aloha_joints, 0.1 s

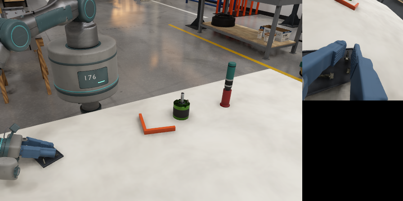R joints 48 87 57 47 93 22, 511 -265 29, 15 92 -36, 99 -13 9, 15. Torso joints 255. Base. Camera 1274 -270 635, -77 40 -50, 46 89 1
[0.837, 1.523, 0.988, 0.813, 1.620, 0.382, 0.17, 0.255, 0.000, 0.000, 0.000]

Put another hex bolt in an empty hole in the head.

[0.838, 1.539, 0.969, 0.813, 1.620, 0.383, 0.17, 0.255, 0.000, 0.000, 0.000]
